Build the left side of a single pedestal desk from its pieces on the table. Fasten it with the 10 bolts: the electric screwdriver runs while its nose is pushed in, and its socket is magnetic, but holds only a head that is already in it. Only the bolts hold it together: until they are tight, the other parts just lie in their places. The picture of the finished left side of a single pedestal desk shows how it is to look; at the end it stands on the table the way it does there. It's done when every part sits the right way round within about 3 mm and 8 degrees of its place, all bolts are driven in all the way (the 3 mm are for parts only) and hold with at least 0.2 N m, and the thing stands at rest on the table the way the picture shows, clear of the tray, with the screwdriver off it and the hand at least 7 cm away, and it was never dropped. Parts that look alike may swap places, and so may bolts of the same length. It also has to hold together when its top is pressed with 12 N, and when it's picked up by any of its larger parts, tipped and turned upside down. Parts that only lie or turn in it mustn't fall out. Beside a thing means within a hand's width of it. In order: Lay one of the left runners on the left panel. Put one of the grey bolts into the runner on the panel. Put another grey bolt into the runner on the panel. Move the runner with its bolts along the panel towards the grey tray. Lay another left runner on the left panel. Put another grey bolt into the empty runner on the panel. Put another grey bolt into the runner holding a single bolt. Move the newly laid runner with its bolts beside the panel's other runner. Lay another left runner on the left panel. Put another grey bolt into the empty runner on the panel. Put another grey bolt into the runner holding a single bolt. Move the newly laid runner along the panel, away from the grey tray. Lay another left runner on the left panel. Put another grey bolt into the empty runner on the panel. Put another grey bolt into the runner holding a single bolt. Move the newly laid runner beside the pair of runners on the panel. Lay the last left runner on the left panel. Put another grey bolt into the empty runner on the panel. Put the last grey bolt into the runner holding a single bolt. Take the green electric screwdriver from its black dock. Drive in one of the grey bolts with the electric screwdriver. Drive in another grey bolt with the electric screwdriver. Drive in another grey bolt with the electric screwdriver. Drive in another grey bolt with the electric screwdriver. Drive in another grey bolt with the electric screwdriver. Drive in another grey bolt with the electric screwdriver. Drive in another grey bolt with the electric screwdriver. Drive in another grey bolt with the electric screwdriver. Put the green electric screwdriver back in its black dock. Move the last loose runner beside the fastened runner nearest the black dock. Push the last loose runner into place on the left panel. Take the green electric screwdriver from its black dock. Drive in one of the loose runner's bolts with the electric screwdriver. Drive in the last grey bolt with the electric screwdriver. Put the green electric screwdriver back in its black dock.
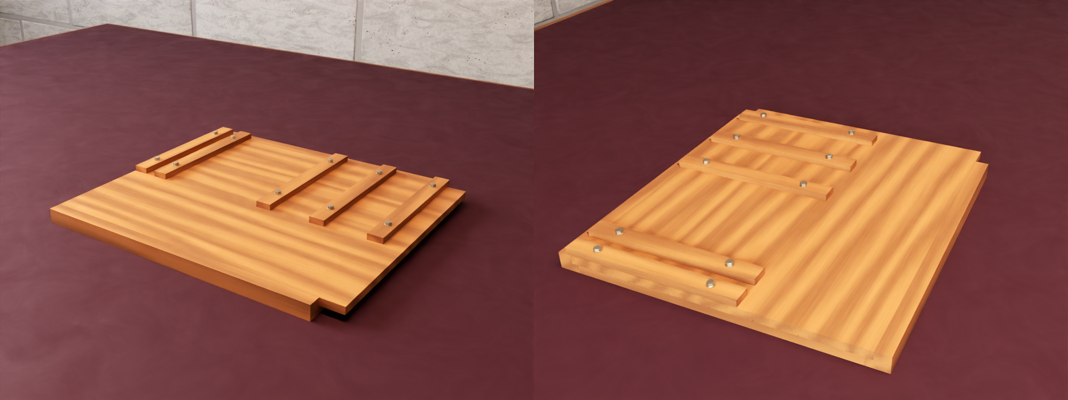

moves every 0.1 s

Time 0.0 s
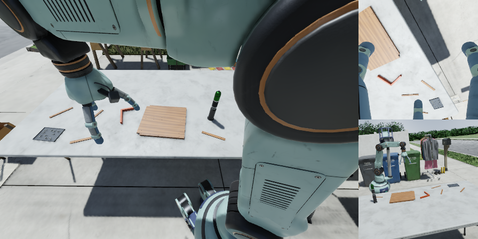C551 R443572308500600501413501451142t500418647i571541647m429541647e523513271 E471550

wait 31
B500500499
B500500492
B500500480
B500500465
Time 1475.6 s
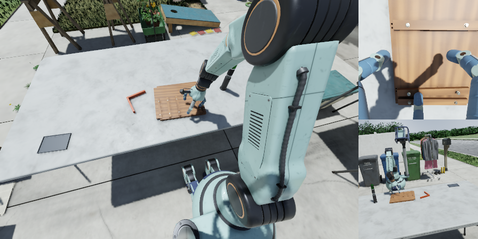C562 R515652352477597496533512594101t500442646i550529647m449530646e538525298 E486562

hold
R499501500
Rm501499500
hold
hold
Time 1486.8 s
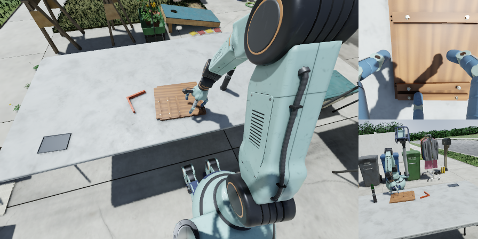C562 R518652353476597496533512594100t500443646i550529647m449530647e539525299 E486562

R499501500
hold
hold
R499500500
hold
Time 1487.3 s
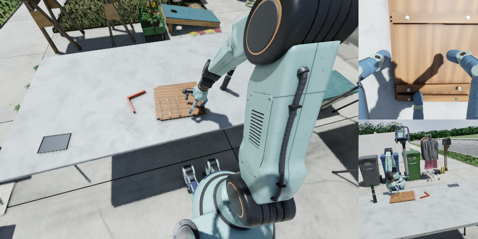C562 R518652353476597496533512594100t500443646i550529647m449530647e539525299 E486562

hold
R499500499
hold
R500500500
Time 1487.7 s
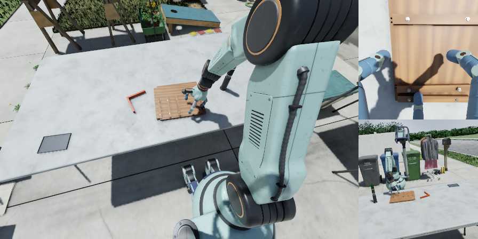C562 R517652352476597496533512594100t500443646i550529647m449530647e539525299 E486562

hold
hold
hold
hold
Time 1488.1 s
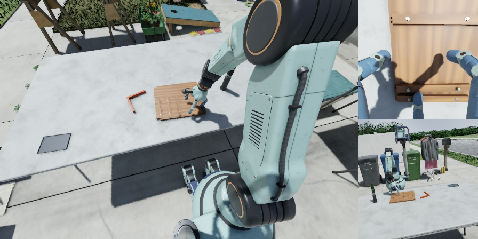C562 R517652352476597496533512594100t500443646i550529647m449530647e539525299 E486562

hold
hold
hold
hold
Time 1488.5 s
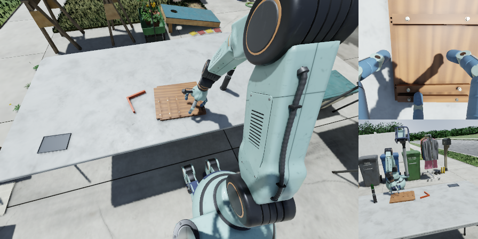C562 R517652352476597496533512594100t500443646i550529647m449530647e539525299 E486562

hold
hold
hold
hold
